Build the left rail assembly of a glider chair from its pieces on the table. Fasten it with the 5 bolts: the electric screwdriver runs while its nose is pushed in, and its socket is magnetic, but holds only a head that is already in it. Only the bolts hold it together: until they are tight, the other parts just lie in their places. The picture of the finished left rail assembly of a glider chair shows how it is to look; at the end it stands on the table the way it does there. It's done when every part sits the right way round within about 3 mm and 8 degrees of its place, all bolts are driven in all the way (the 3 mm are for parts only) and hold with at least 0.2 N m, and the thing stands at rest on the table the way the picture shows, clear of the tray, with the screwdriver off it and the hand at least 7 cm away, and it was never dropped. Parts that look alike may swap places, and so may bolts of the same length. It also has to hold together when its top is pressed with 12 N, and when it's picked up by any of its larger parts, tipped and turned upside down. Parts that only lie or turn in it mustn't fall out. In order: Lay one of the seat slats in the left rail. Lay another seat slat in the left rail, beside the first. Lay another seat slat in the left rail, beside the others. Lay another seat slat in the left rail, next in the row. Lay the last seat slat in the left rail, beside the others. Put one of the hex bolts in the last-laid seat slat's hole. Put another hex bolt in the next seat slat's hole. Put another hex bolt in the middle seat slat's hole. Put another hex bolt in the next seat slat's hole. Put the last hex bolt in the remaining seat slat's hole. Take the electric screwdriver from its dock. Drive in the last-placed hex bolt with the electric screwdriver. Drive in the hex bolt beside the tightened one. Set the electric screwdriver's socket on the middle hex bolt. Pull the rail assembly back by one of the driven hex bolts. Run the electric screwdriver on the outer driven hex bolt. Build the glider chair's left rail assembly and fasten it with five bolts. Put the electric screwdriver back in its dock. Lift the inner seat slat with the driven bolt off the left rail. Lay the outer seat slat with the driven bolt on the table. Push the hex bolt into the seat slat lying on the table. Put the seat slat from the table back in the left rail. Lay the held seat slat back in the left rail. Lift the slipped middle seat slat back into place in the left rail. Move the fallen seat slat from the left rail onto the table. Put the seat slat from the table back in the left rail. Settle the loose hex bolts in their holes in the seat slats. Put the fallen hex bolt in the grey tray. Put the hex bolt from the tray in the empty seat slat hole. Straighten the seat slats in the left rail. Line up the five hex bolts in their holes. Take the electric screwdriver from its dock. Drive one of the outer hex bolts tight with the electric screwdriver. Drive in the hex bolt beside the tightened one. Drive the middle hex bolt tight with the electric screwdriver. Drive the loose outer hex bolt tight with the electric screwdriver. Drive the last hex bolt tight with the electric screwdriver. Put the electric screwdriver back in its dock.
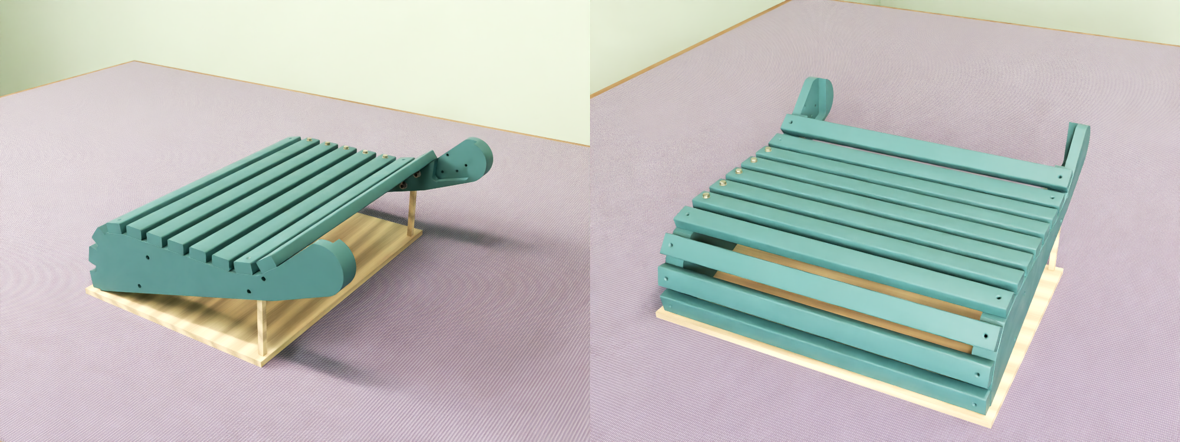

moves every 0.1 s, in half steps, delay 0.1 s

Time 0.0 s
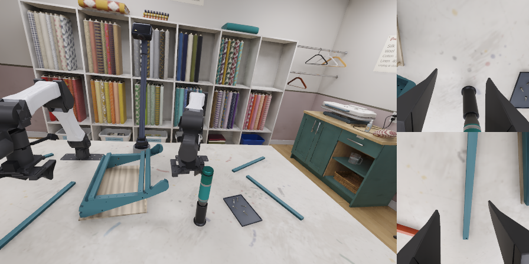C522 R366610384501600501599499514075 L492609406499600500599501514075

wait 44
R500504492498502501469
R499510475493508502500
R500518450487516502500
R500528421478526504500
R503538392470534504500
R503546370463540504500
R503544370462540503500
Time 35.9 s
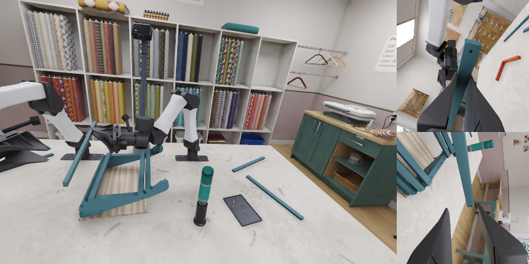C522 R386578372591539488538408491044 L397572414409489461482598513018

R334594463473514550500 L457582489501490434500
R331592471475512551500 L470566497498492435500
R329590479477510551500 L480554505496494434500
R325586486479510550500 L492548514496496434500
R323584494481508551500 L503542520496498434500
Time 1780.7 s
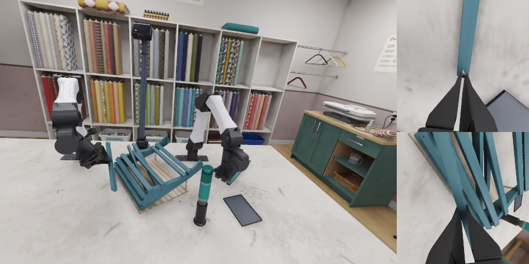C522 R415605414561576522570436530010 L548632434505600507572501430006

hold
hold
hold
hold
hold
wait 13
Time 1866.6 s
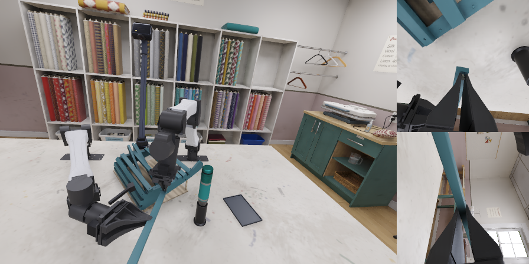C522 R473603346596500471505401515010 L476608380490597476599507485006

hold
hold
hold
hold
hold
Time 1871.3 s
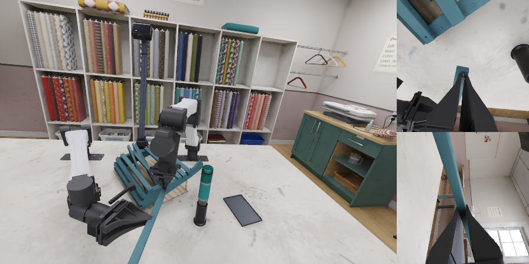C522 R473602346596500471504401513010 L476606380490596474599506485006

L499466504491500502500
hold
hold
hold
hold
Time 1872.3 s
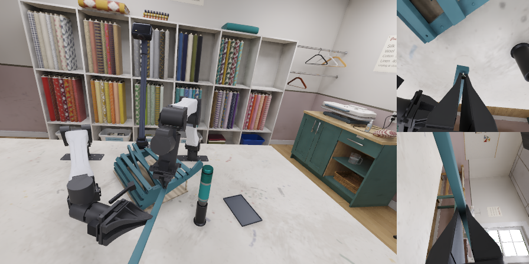C522 R473602346596499471503401513010 L476605380490596473599506485006

hold
hold
hold
hold
hold
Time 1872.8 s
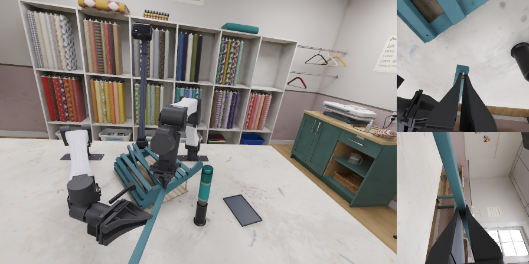C522 R473602346596499471503401513010 L476605380490596473599506485006

hold
hold
hold
L500474506
hold
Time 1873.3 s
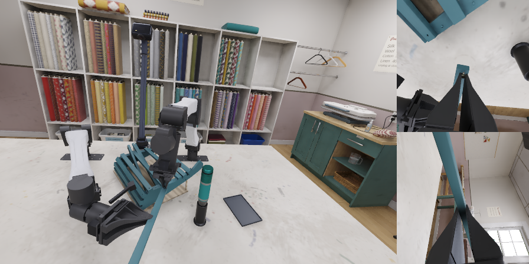C522 R473602346596499471503401513010 L476605380490596473599506485006

hold
hold
hold
hold
hold
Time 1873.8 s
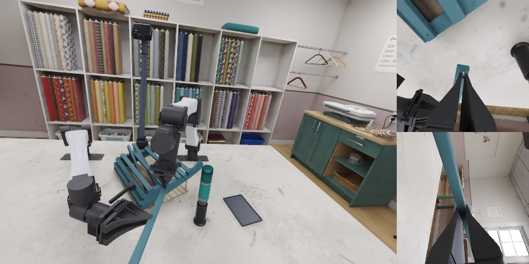C522 R473602346596499471503401513010 L476604380490596473599506485006

hold
hold
hold
hold
hold
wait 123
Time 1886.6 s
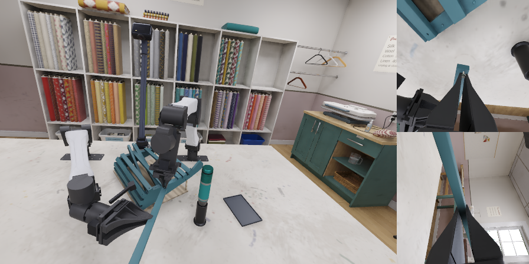C522 R473602346596499471503401513010 L476604380489595472599506485006

hold
hold
hold
hold
hold
hold
hold
hold
hold
hold
hold
hold
hold
hold
hold
hold
hold
hold
hold
hold
hold
hold
hold
hold
hold
hold
hold
hold
hold
hold
hold
hold
hold
hold
hold
hold
hold
hold
hold
hold
hold
hold
hold
hold
hold
R501504498
R501506498
R501508498493500502500
R501510498
R502512499
R501514496
R501516496493500504500
R501518496
R501520496
hold
R501524496
R501526496
R501528496492500506500
hold
R501530498
R501532498
hold
hold
hold
hold
hold
hold
R499532496
hold
hold
hold
R501532498
hold
hold
hold
hold
hold
hold
hold
hold
hold
hold
R501532498494502507500
hold
hold
R499532496
hold
hold
hold
hold
hold
hold
hold
hold
hold
hold
hold
hold
hold
hold
hold
hold
hold
hold
hold
hold
hold
hold
hold
hold
hold
hold
hold
hold
hold
hold
hold
hold
hold
hold
hold
hold
hold
hold
hold
hold
R499532498494500507500
hold
hold
hold
hold
hold
hold
hold
hold
hold
hold
hold
hold
hold
hold
R501534498
R501536498
R499538498
R499540496493502508500
R499544496
R499546498
R499548496
R499550496493502510500
R497552495
R497554495
R497556495
R497558495
R497560495494502513500
R497562495
R497564495
R497566495
hold
hold
hold
hold
hold
R497566495494502513500
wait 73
L500476506497496503500
L500476506497486503500
L500476506498476506500
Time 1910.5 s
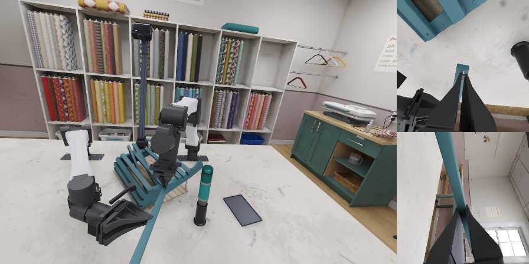C522 R473602345596499471504401515010 L476604380490595472599506485006

L500476506498468506500
L500476506500460508500
L500476506500456508500
hold
L501476504496482505500
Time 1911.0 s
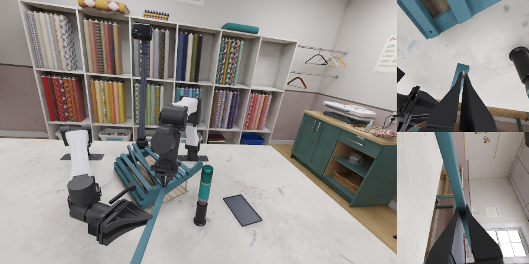C522 R473602346596499471504401515010 L476604380491596472600508496006

L501476504495500503500
L501476504494516500500
L499476504492526498500
L499476502493536496500
L499476502491540495500
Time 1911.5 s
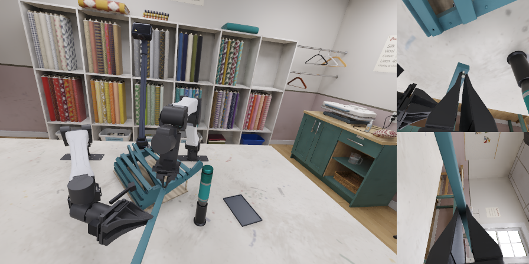C522 R473603346596499471504401515010 L476604380492596472600509500006

L499476502491542495500
L499476502491544495500
L499476502491544495500
L499476502491546495500
L497476503492546493500
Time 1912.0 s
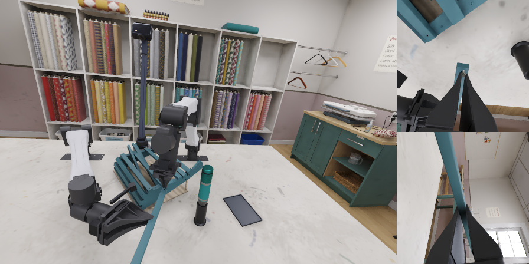C522 R473603346596500471504401515010 L476604380489596473598506481006

L497476503493536496500
R495560494 L497476503494518498500
L497476503496500501500
L497476503497484503500
L497474503498472506500
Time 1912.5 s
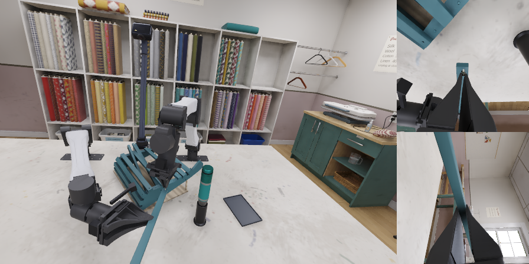C522 R473603346596500471505401515010 L476604380487595473594503466004

L499474504498464508500
L499474504498464506500
L499474504498470506500
hold
hold
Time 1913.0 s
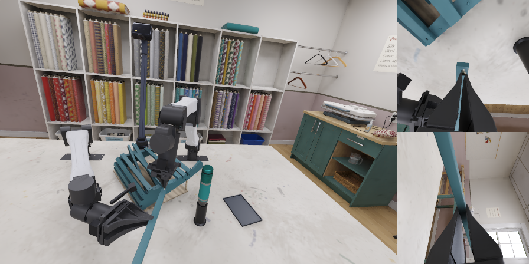C522 R473603346596500471505401515010 L476604380488595473597506477004

hold
hold
hold
hold
hold
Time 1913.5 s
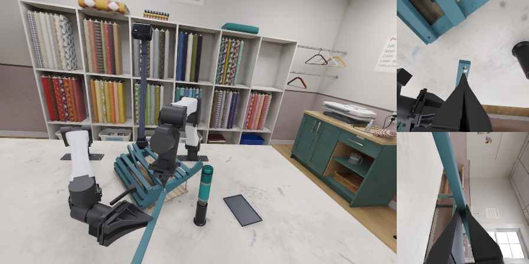C522 R473605346596501471506402518010 L475604380489596473598506483000

hold
hold
hold
hold
hold
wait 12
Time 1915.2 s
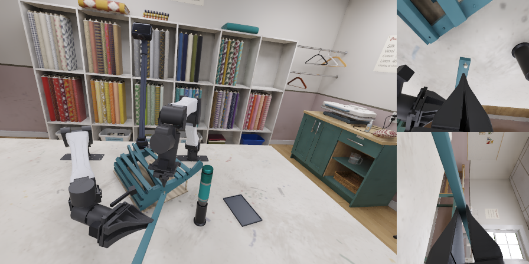C522 R473606346596501471507402519010 L475604381489596473598507483000

hold
hold
hold
hold
hold
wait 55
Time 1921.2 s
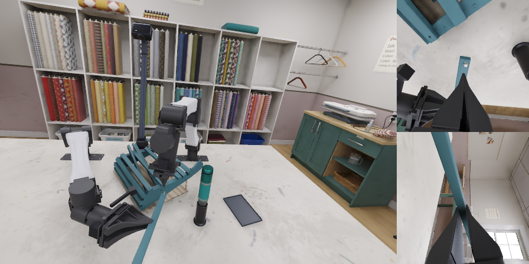C522 R473606346596501471507402519010 L475604380489596473598507483000

hold
hold
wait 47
L502478501496498501516
hold
L499480502496500501500
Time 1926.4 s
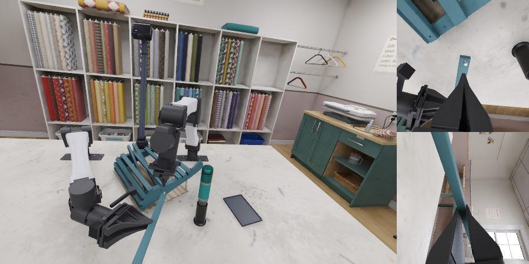C522 R473606345596502471507402518010 L475604380489596473598507483009

L499484502495498503500
L501492502497496503500
L504500501496494505500
L504510499498492506500
L504512499496490505500
L504510495496490507500
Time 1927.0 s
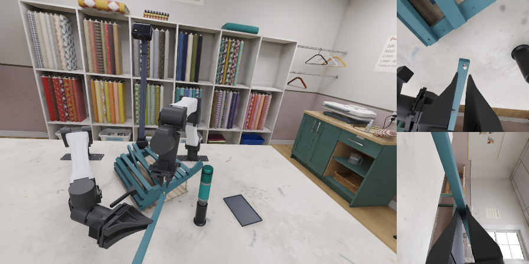C522 R473606346596502471507402518010 L476606381489596474599507484016

L502502492
hold
hold
hold
hold
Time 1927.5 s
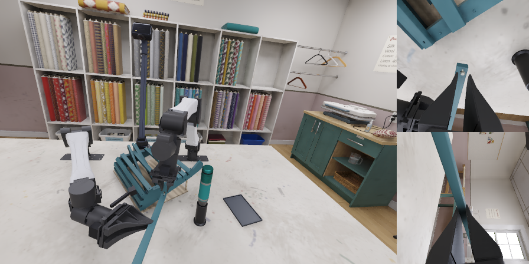C522 R473606345596502471507402518010 L476609381489596474599508487016

hold
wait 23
L500486500
L499502502499496502500
L498522501506496500500
L498530501508496500500
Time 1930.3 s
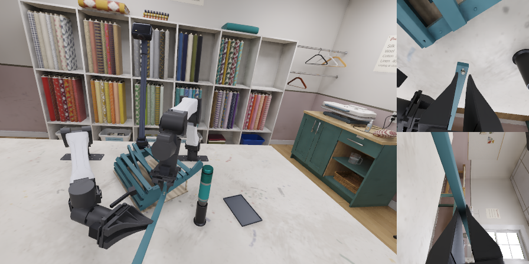C522 R473607345596502471507402518010 L476609380488596474599508487016

L498532499509494498500
L498536499511494499500
L498540499
L498536499511494499500
hold
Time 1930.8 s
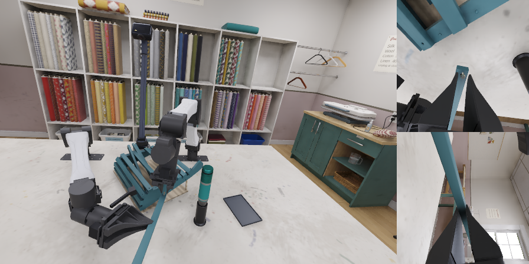C522 R473607345596502471507402518010 L476612381489597477599509489016

hold
hold
hold
hold
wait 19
L500510500504498499484
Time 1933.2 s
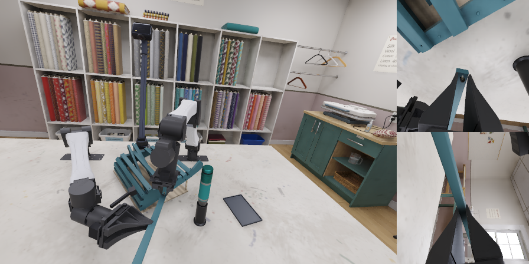C522 R473607345596502471508402518010 L475613381489597478599509490016

L500504500502500501500
L500498500500500500500
hold
hold
L499498502
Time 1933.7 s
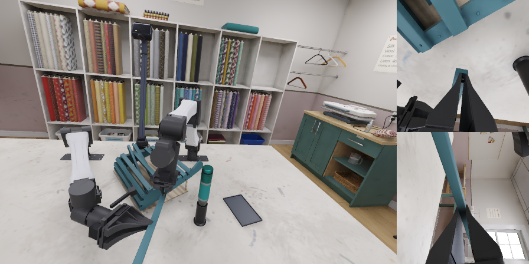C522 R473607345596502471508402518010 L475613381489597478599509490006

hold
hold
hold
L499498502500500500500
hold
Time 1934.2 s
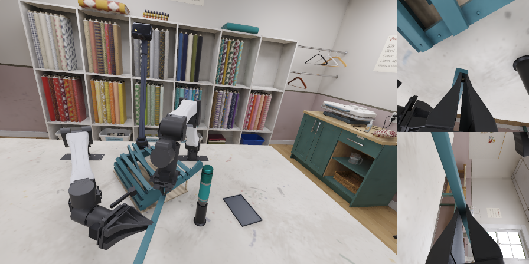C522 R473607345595503470508402517010 L475613380489597477599509490006

hold
hold
hold
hold
hold
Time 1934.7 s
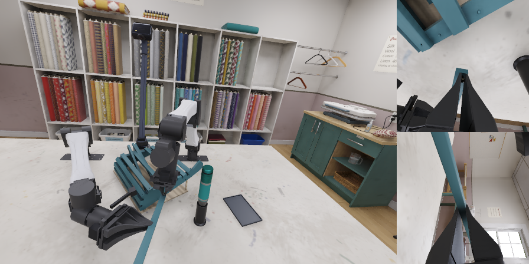C522 R473607345595503470508402517010 L475613380489597477599509490006

hold
hold
hold
hold
hold
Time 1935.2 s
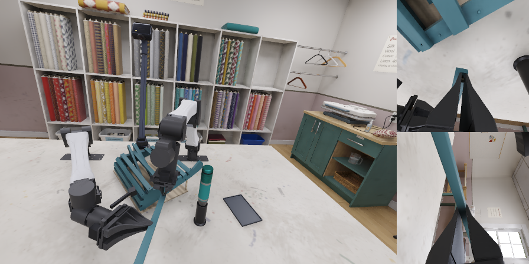C522 R473608345595503470508402517010 L475613380489597477599509490006

hold
hold
hold
hold
hold
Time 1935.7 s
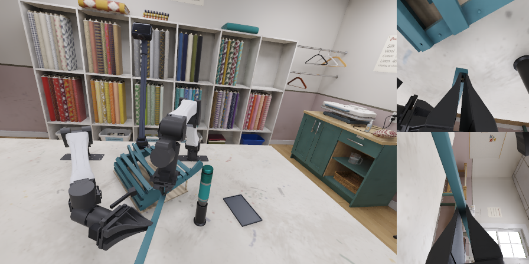C522 R473608345595503470508402517010 L475613380489597477599509490006

hold
hold
hold
hold
hold
